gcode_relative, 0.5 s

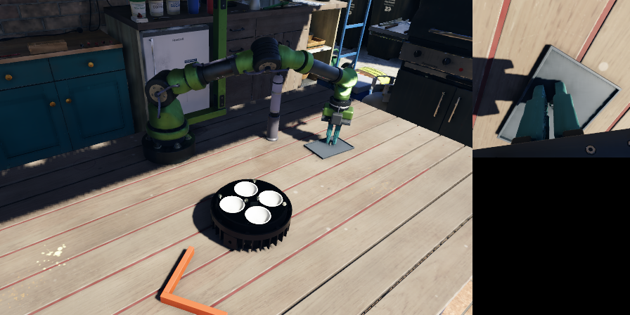R 264 490 17, -1 0 -100, 81 58 -1, 12. Camera 861 -393 590, -66 51 -55, 59 80 4

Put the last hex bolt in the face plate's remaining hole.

G91 G1 X0.5 Y-0.5 Z0.0 A0.0 B0.0 C0.0 S0.2
